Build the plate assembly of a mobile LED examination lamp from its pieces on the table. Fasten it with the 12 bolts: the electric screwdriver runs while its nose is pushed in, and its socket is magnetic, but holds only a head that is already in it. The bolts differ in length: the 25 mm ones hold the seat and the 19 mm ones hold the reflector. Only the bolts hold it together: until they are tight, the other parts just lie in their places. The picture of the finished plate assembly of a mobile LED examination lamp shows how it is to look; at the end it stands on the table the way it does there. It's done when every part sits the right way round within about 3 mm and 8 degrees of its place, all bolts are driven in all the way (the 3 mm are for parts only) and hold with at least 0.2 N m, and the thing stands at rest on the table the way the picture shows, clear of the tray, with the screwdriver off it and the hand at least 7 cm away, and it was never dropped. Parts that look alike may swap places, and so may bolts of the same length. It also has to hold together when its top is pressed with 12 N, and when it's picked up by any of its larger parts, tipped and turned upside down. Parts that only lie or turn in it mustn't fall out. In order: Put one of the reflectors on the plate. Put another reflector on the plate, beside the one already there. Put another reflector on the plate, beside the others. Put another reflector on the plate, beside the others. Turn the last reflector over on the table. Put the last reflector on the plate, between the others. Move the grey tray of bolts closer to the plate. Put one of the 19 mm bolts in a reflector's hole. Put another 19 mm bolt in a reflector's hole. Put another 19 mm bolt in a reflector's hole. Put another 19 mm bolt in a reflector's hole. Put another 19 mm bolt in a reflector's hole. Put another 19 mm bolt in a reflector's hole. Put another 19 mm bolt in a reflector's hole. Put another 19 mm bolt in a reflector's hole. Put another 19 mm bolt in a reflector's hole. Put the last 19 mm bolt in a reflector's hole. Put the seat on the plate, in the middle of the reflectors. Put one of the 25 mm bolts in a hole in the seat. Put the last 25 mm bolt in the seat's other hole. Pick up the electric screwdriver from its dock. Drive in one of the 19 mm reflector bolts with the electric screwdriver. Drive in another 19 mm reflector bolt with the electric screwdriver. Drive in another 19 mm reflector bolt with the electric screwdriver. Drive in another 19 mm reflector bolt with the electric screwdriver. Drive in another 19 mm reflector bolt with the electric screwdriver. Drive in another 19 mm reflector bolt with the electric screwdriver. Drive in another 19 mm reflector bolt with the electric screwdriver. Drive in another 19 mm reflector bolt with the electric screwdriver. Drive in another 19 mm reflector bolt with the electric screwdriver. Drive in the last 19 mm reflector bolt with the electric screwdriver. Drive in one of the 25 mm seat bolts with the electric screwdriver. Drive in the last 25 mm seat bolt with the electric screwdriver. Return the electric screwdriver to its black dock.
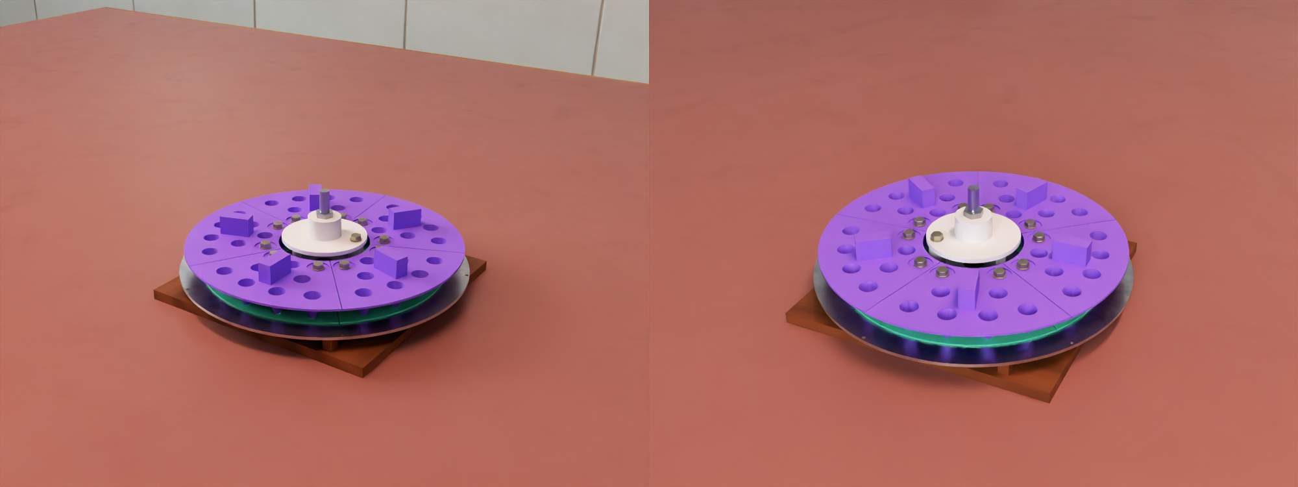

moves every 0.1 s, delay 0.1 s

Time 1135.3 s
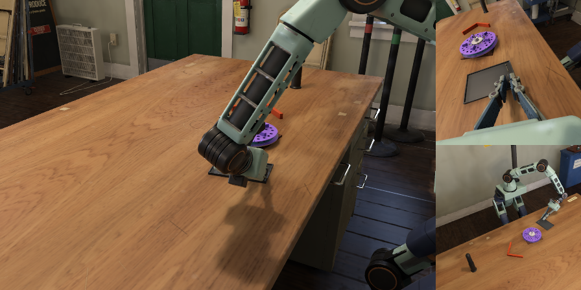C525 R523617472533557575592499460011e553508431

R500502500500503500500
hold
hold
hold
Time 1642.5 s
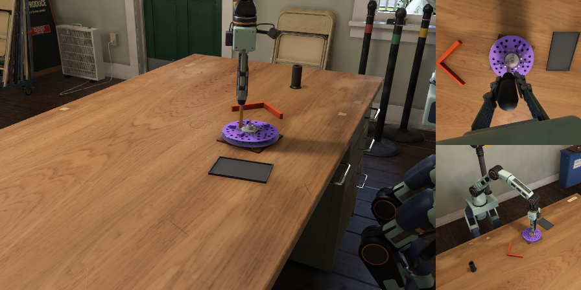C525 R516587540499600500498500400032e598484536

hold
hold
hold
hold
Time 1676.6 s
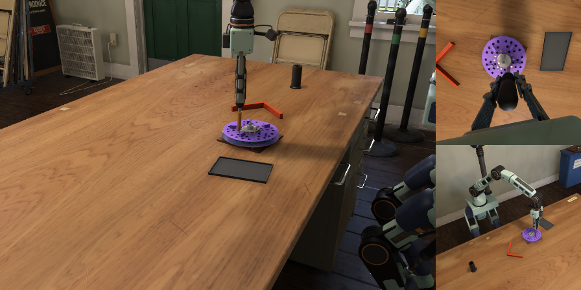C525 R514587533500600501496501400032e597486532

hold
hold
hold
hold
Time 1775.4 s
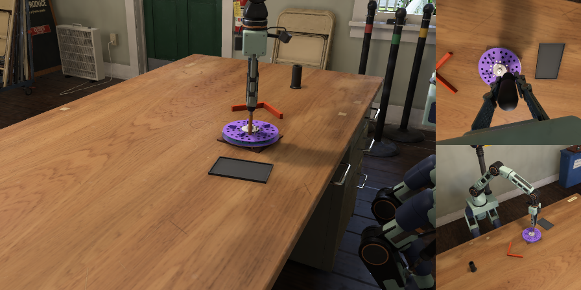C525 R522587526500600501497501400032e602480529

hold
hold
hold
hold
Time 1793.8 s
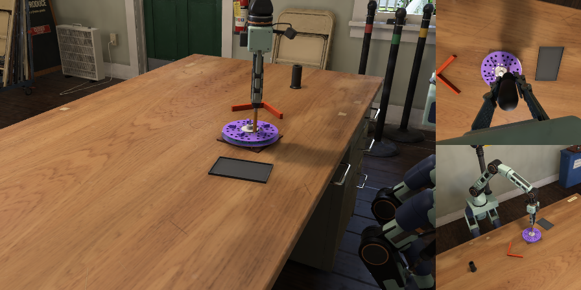C525 R525584526500600501497501400032e605477529

R501502500
hold
hold
R500502499
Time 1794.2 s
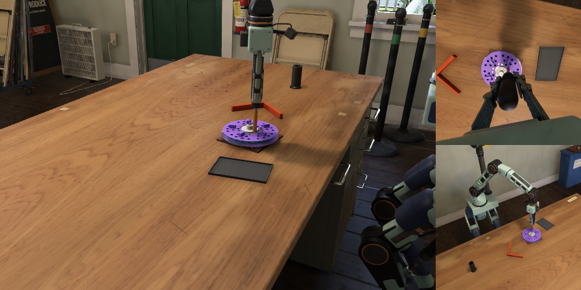C525 R526584526500600501497501400032e605477529

hold
hold
hold
hold
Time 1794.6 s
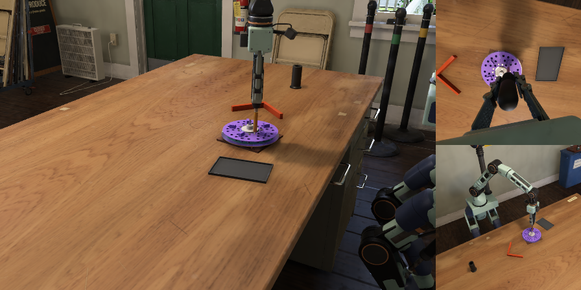C525 R526584526500600501497501400032e605477529

hold
hold
hold
hold
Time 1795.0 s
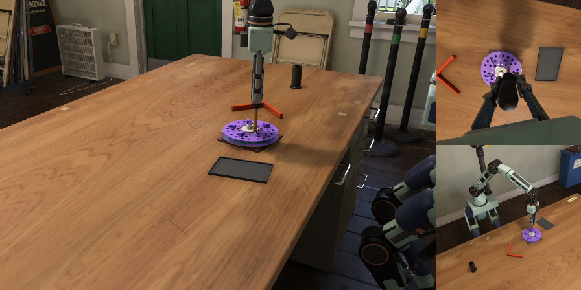C525 R525584526500600501497501400032e605477529

hold
hold
hold
hold
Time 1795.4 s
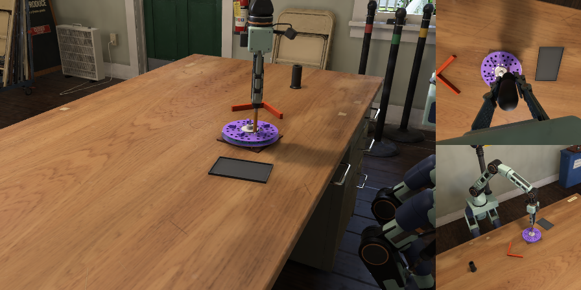C525 R525584526500600501497501400032e605477529

hold
hold
hold
hold
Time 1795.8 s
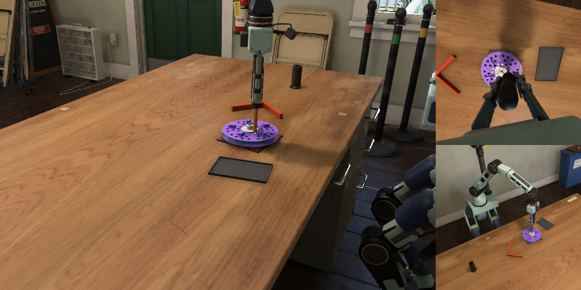C525 R525584526500600501497501400032e605477529

hold
hold
hold
hold
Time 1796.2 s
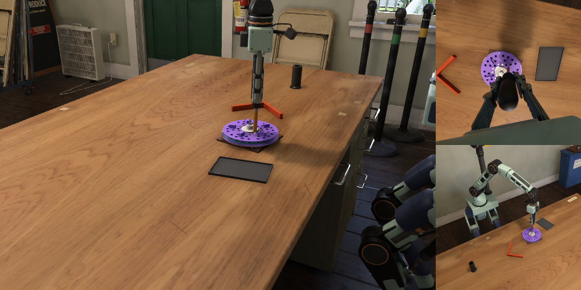C525 R525584526500600501497501400032e605477529

hold
hold
hold
hold
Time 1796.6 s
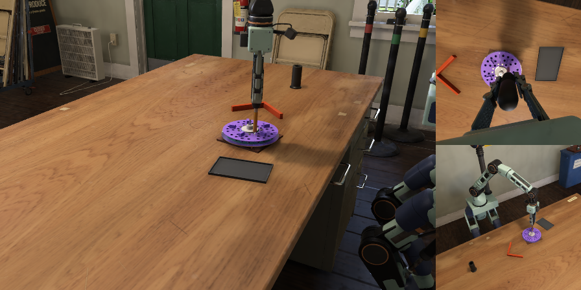C525 R525584526500600501497501400032e605477529

hold
hold
hold
hold
hold
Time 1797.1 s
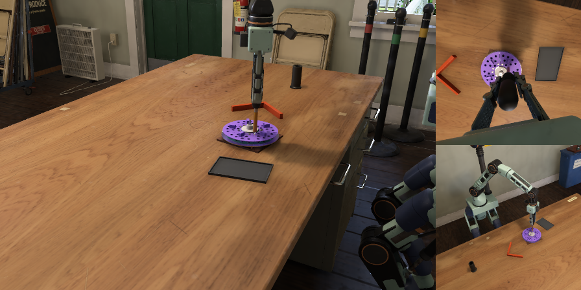C525 R525584526500600501497501400032e605477529

hold
hold
hold
hold
hold
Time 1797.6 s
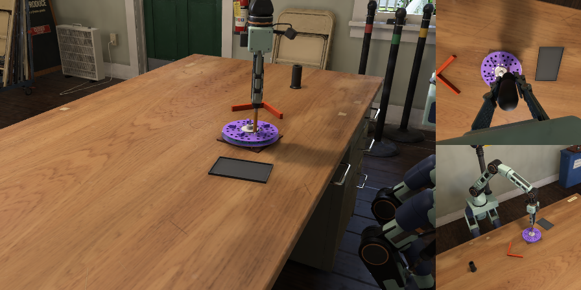C525 R525584526500600501497501400032e605477529

hold
hold
hold
hold
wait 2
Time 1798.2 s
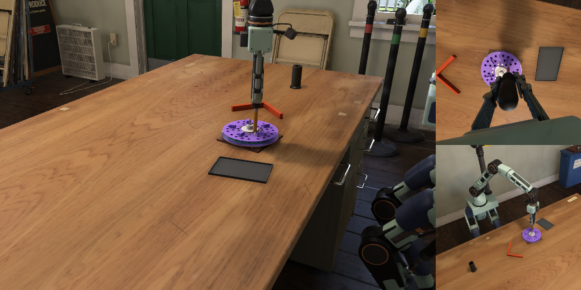C525 R525584526500600501497501400032e605477529

hold
hold
hold
hold
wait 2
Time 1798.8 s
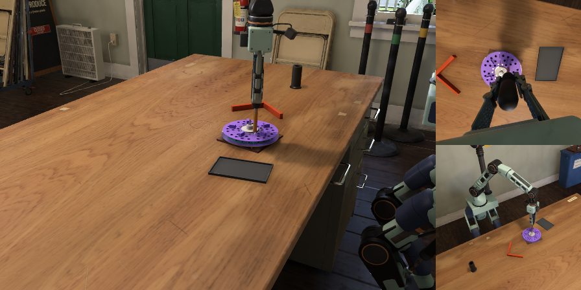C525 R525584526500600501497501400032e605477529

hold
hold
hold
hold
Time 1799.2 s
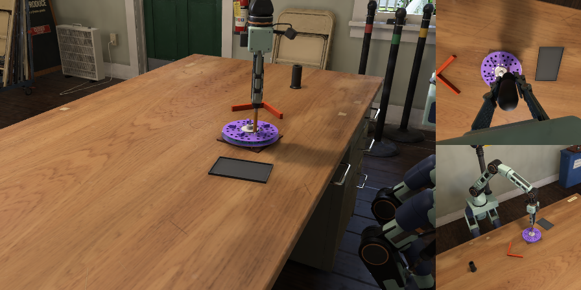C525 R525584526500600501497501400032e605477529

hold
hold
hold
hold
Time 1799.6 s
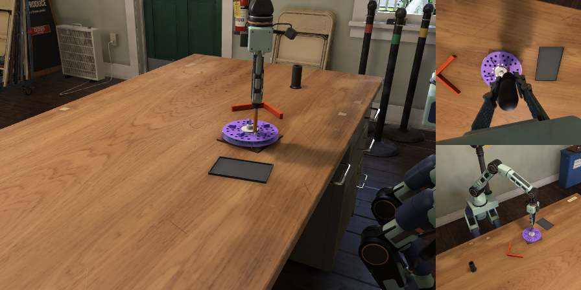C525 R525584526500600501497501400032e605477529

hold
hold
hold
hold
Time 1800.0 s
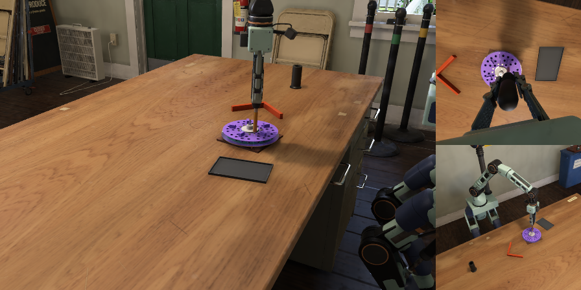C525 R525584526500600501497501400032e605477529

hold
hold
hold
hold
hold
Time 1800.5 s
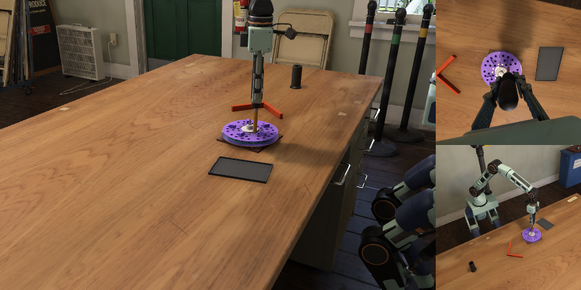C525 R525584526500600501497501400032e605477529

hold
hold
hold
hold
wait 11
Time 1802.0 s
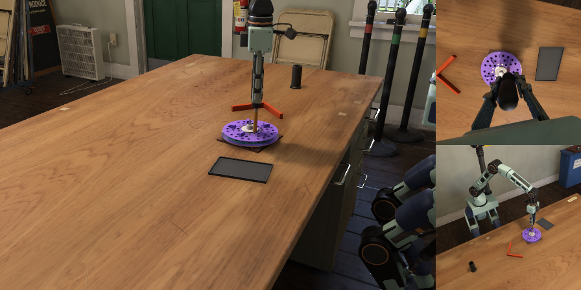C525 R525584526500600501497501400032e605477529

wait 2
R500503500
R500504500
R500505500
R500505500
R500506500
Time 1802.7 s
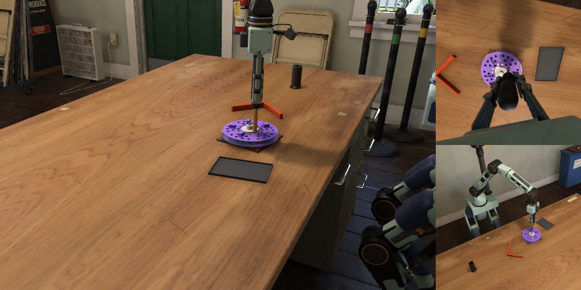C525 R525585526500600501497501400032e605477529

R500506500
R500505500
hold
hold
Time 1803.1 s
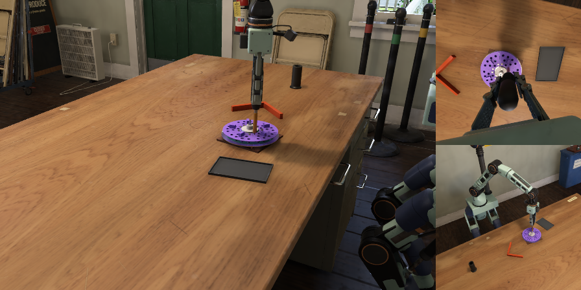C525 R525586526500600501497501400032e605478529

hold
R500505500
hold
hold
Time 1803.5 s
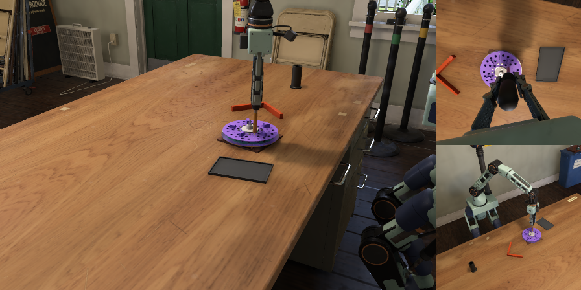C525 R525586526500600501497501400032e605478529

R500503500
R500501500
R500499500
hold
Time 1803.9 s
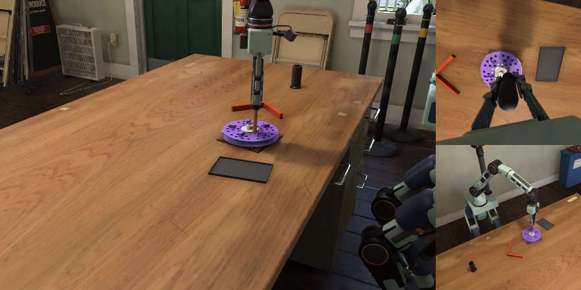C525 R525585526500600501497501400032e605477529

hold
hold
hold
hold
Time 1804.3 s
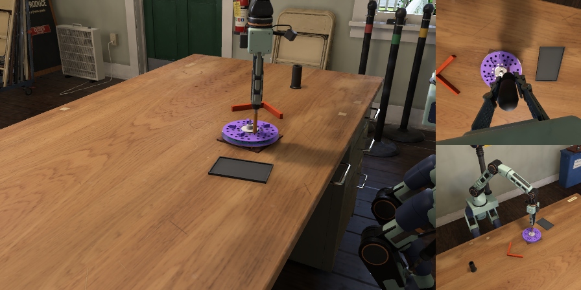C525 R525585526500600501497501400032e605477529

hold
hold
hold
hold
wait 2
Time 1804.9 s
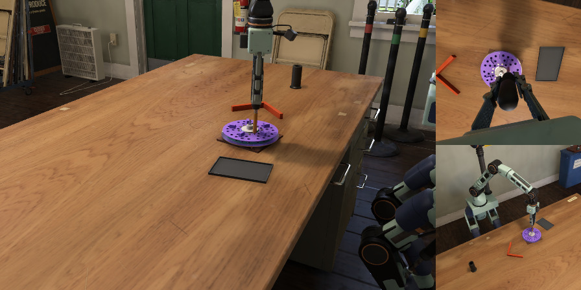C525 R525585526500600501497501400032e605477529

hold
hold
hold
hold
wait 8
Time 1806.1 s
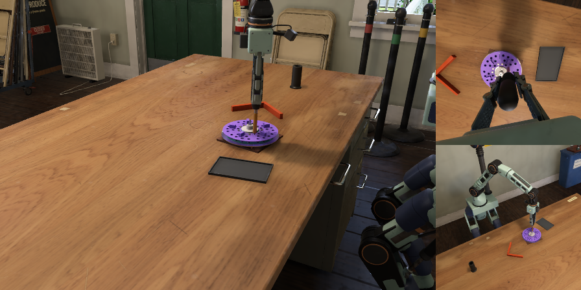C525 R525585526500600501497501400032e605477529

hold
hold
hold
hold
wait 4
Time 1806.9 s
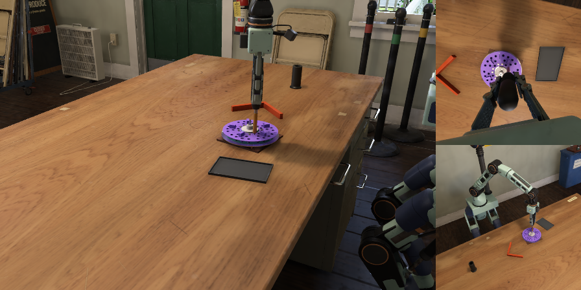C525 R525585526500600501497501400032e605477529

hold
hold
hold
hold
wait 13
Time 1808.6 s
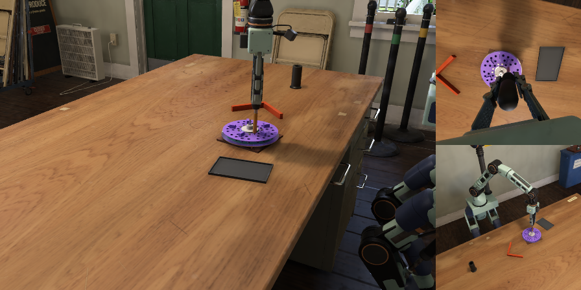C525 R525585526500600501497501400032e605477529

hold
hold
hold
hold
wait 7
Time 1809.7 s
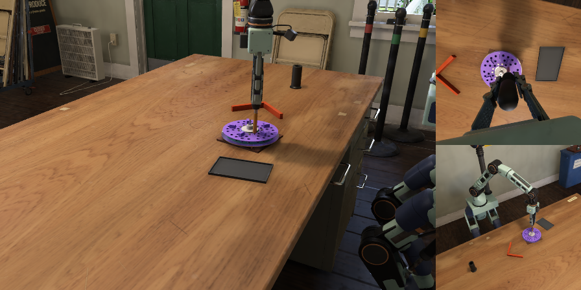C525 R525585526500600501497501400032e605477529

hold
hold
hold
hold
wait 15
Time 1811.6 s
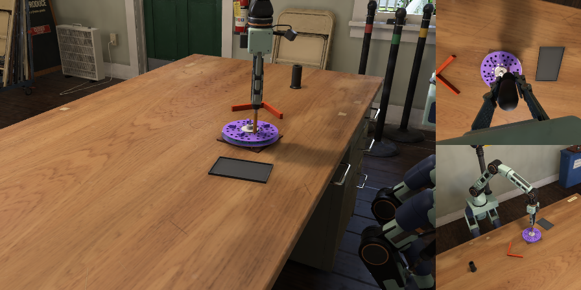C525 R525585526500600501497501400032e605477529

hold
hold
hold
hold
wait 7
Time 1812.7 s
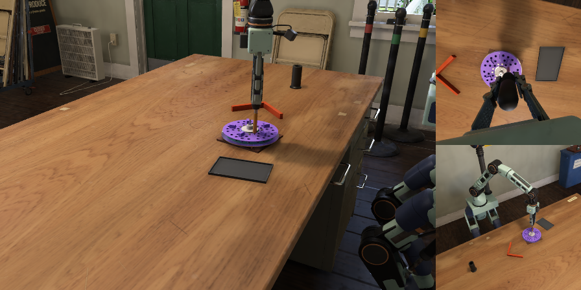C525 R525585526500600501497501400032e605477529

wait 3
R500502499
R500503499
R500505499
R500505500
R500505500
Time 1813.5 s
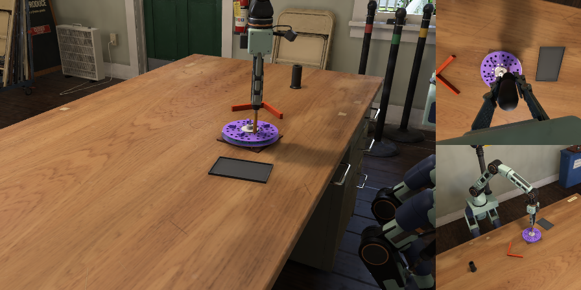C525 R525586526500600501497501400032e605478529

hold
R500504499
hold
hold
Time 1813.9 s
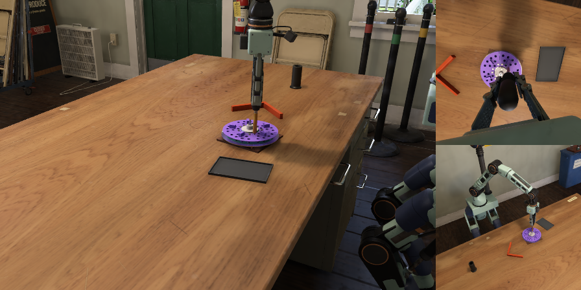C525 R525586526500600501497501400032e605478529

hold
hold
R500504500
hold
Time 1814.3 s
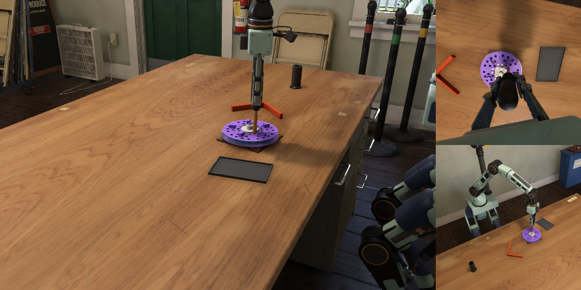C525 R525586526500600501497501400032e605478529

hold
hold
hold
R500504499
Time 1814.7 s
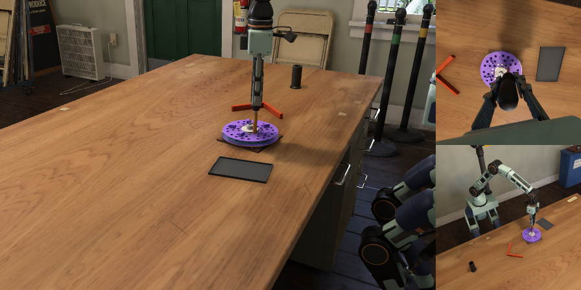C525 R525586526500600501497501400032e605478529

hold
hold
R500504500
hold
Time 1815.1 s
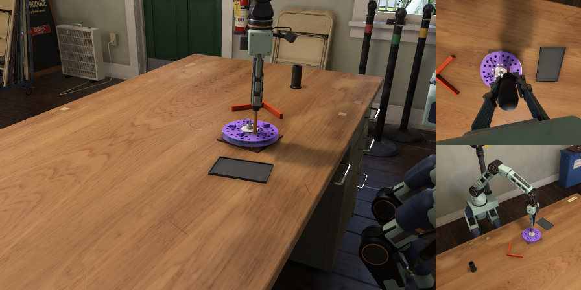C525 R525586526500600501497501400032e604478529

hold
R501504499
R500504499
hold
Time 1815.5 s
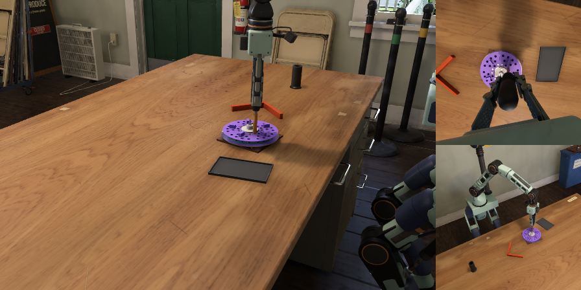C525 R525586526499600501497501400032e605478529

hold
hold
R500504499
hold
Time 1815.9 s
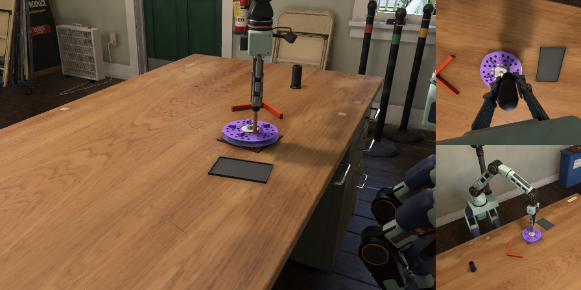C525 R525587526500600501497501400032e604478529

R500504499
hold
R500504500
hold
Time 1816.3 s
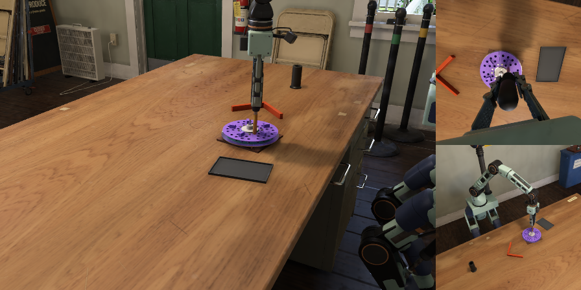C525 R525587526500600501497501400032e604478529

hold
hold
R500504500
R500505500
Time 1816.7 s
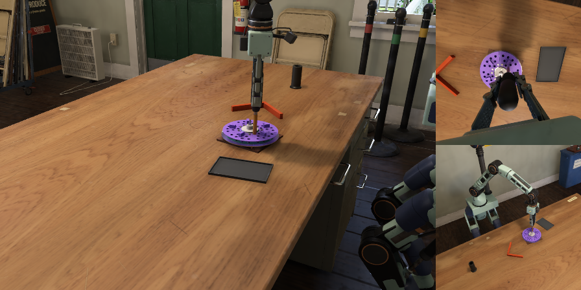C525 R525587526500600501497501400032e604478529

hold
R500504500
hold
hold
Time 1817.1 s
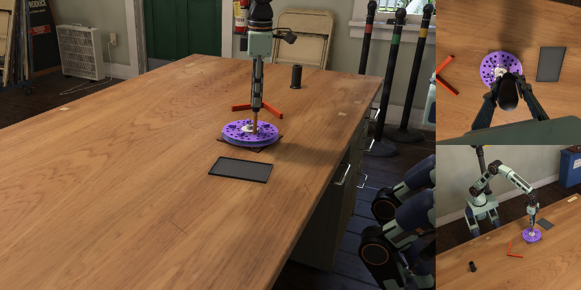C525 R525587526500600501497501400032e604478529

hold
R500504500
hold
hold
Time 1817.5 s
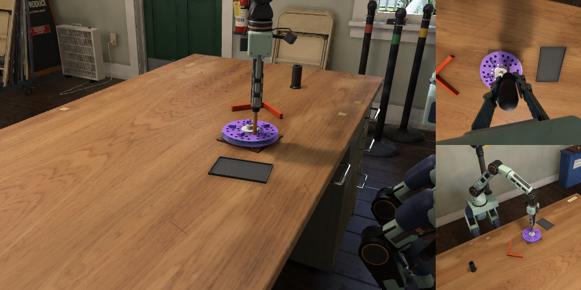C525 R525587526500600501497501400032e604478529

hold
R500504499
hold
hold
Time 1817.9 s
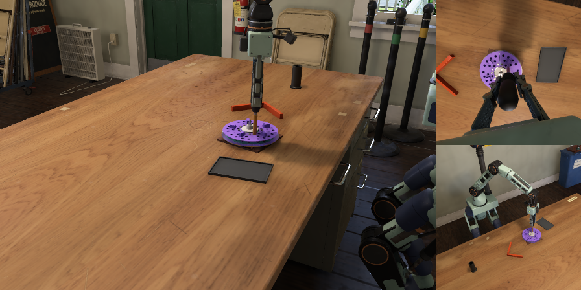C525 R525587526500600501497501400032e604478529

hold
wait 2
R500503500
R500500500
R500499500
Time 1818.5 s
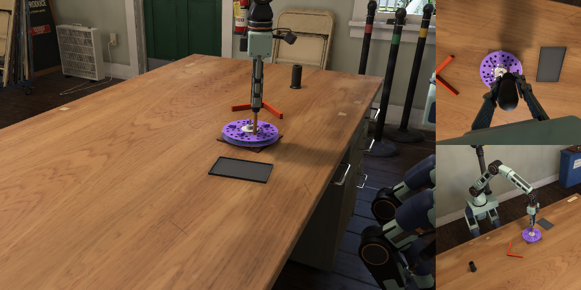C525 R525587526500600501497501400032e604478529

R500500500
hold
hold
hold
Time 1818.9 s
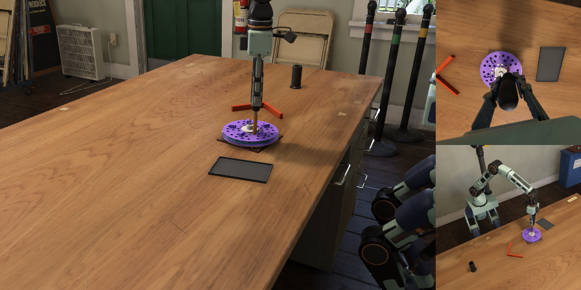C525 R525587526500600501497501400032e604478529

hold
hold
hold
hold
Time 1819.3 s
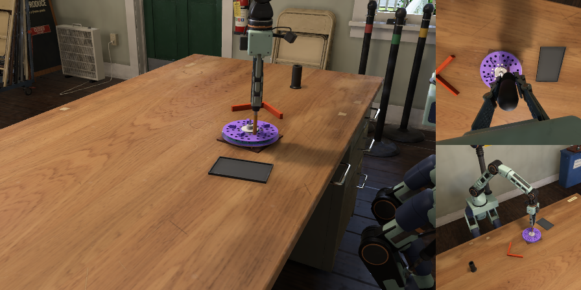C525 R525587526500600501497501400032e604478529

hold
hold
hold
hold
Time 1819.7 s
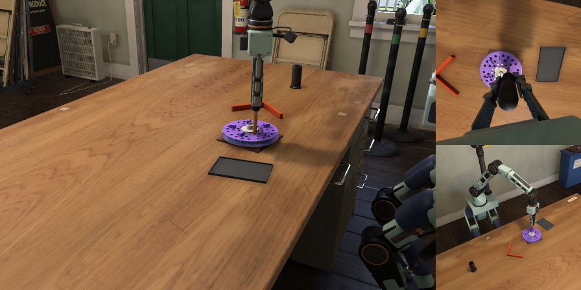C525 R525587526500600501497501400032e604478529

hold
hold
hold
hold
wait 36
